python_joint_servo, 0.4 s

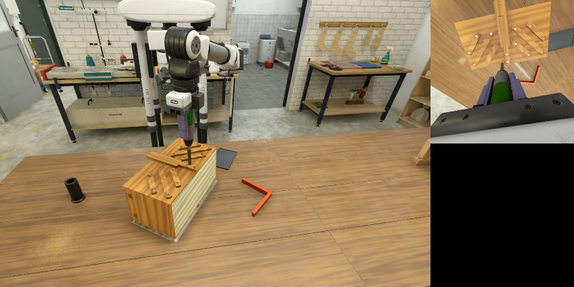R joints -45 104 77 79 -102 -105 83, 804 41 1084, 0 -1 -100, -86 50 0, 31. Torso joints 628. Base. Camera 1335 30 1380, -83 14 -54, 15 99 2
arm.servo_j([-0.792, 1.822, 1.340, 1.383, -1.784, -1.838, 1.449])
arm.gripper.move(0.031)
torso.move(0.628)
base.move(0.000, 0.000, 0.000)

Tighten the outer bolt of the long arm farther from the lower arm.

arm.servo_j([-0.548, 1.849, 1.406, 1.073, -1.742, -1.842, 1.527])
arm.gripper.move(0.000)
torso.move(0.627)
